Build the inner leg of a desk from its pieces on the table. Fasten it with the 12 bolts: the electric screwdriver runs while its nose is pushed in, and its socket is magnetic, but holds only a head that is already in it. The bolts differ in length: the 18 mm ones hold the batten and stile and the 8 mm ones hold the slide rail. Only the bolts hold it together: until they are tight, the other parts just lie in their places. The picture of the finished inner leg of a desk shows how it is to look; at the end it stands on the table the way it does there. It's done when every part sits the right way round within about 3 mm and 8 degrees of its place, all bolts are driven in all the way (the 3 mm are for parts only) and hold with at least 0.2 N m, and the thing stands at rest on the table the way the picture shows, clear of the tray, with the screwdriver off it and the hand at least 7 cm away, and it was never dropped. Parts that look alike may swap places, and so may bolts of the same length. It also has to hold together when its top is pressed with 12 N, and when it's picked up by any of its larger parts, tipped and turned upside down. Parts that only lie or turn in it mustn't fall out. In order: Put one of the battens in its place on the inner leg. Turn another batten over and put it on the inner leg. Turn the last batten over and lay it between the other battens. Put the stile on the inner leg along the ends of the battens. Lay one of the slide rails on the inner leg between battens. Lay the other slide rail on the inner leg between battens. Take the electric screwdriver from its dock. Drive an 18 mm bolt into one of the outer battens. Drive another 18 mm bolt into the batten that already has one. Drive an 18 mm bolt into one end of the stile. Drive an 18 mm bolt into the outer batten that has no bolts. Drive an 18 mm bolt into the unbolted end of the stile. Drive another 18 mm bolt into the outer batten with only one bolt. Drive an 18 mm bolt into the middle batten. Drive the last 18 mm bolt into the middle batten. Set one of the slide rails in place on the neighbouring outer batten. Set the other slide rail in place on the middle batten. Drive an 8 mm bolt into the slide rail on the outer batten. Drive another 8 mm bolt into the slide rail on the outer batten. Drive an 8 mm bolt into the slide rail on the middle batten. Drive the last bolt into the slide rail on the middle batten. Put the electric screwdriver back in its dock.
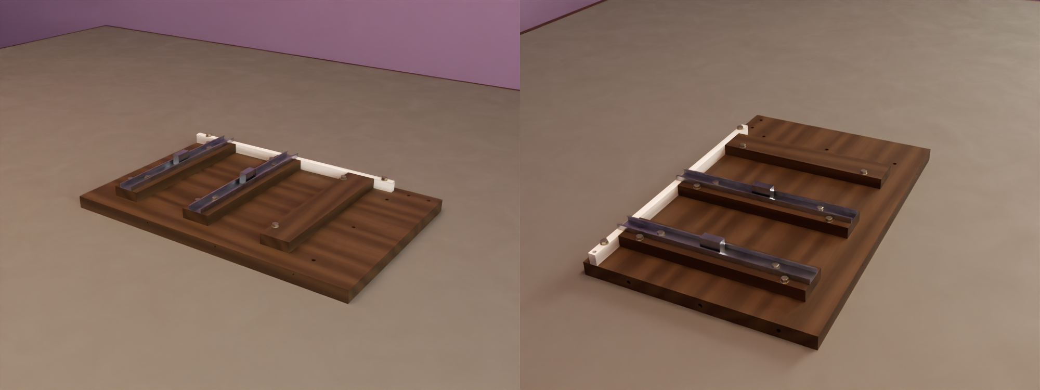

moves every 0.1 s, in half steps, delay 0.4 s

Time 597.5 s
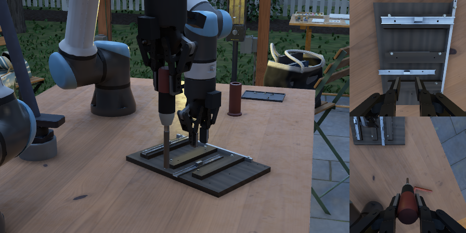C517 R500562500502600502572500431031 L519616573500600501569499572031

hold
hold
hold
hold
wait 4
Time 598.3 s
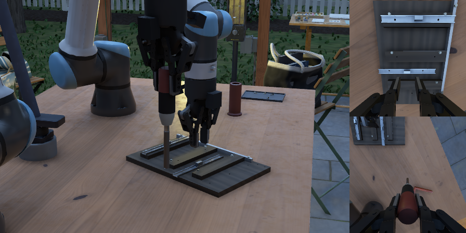C517 R500562500502600502572500431031 L519615573500600501569499572031

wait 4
L500504500
L501512497
L500526496
L501542497
L501546497
L501540497
L499528498
L500516500
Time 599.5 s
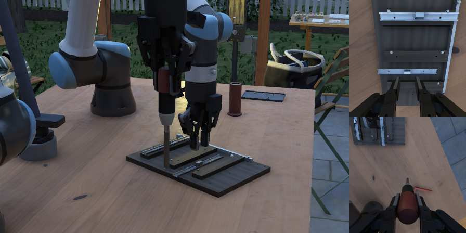C517 R500562500502600502572500431031 L519618573500600501569499572031

L500510500
hold
hold
hold
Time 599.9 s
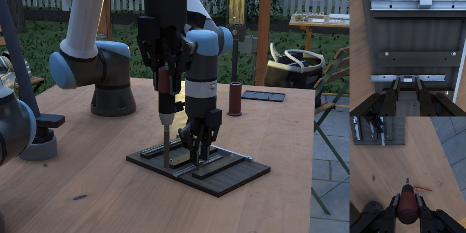C517 R500562500502600502572500431031 L519627572500600501569499572031

hold
hold
hold
hold
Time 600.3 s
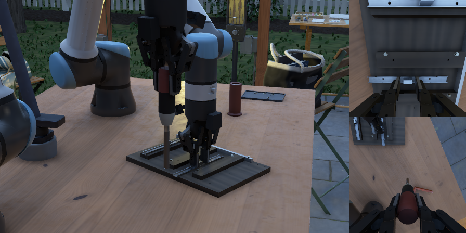C517 R500562500502600502572500431031 L519628572500600501569499572031

L500500500500500500476
hold
hold
hold
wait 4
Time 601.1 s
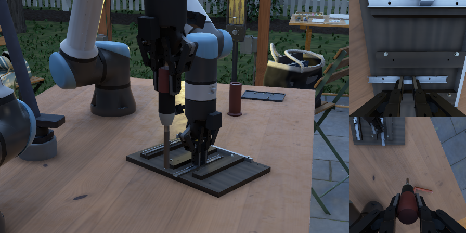C517 R500562500502600502572500431031 L519628572500600501569499572016

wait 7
L500498500
L500494500
L500484500
L499470503
L497458508
L494450518
L491456530
L489474541
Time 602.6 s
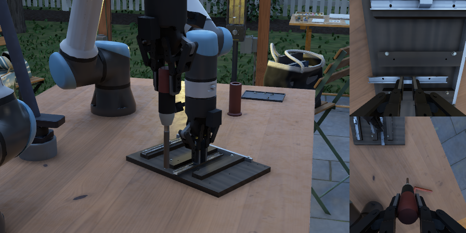C517 R500562500502600502572500431031 L519626572500600501569499572016

L490496543
L492510538
L495516528
L496512517
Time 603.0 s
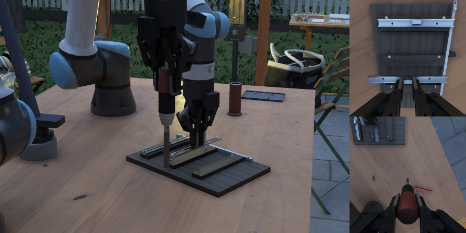C517 R500562500502600502572500431031 L518616577500600500569500572016

L496506506
L498502501
hold
hold
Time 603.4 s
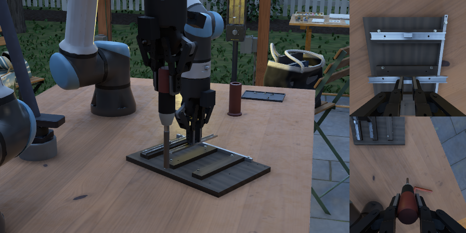C517 R500562500502600502572500431031 L516618585500600500569500572016

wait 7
L500506500
L500514500
L500520500
L499522498
L499520498
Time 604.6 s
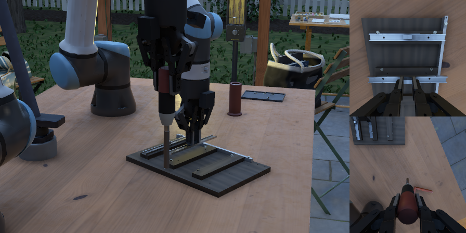C517 R500562500502600502572500431031 L516619585500600501569499572016

L500516500
L500510500
L500506500
L500504500
